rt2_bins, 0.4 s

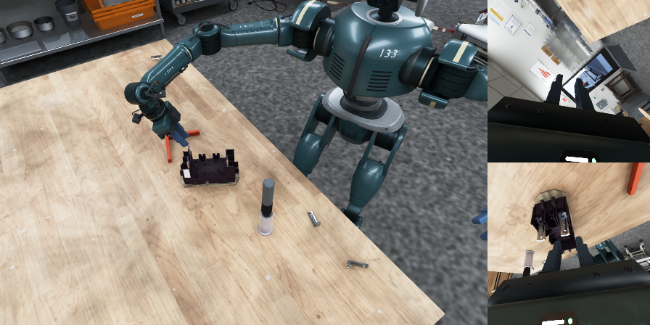R 494 -382 915, -31 37 -88, -77 -64 0, 28. L 447 406 1083, 88 -46 -14, 31 77 -55, 24. Base. Camera 997 223 1654, -54 -39 -75, -59 81 0

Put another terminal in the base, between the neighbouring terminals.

0 97 136 154 117 120 128 190 148 141 130 51 160 147 199 128 128 128
